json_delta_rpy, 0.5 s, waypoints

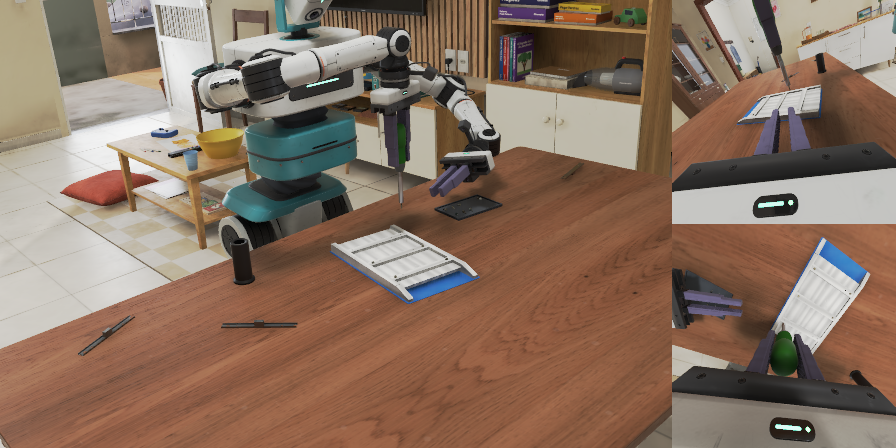R 407 -1 209, 1 0 -100, 21 -98 0, 35. L 406 129 94, 20 -96 -18, -97 -17 -19, 16. Base. Camera 1553 -1097 722, -73 57 -39, 64 77 -7

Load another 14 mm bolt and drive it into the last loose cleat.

{"right": {"position": {"x": -19.3, "y": -104.8, "z": -20.9}, "rotation": {"roll": -0.3, "pitch": 0.4, "yaw": 0.0}, "grip": 0.00}, "left": {"position": {"x": 1.6, "y": -18.9, "z": 1.3}, "rotation": {"roll": 23.5, "pitch": -26.4, "yaw": -16.8}, "grip": 0.13}, "base": {"forward": -0.1, "left": 0.0, "turn_left": 0.0}}
